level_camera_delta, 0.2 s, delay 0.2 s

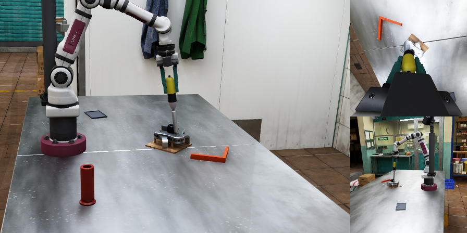R 1 390 1717, 16 99 0, -99 16 2, 33. Camera 1391, 1 28 96, 100 -4 0

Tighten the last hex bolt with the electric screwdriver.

R501503501500500500467
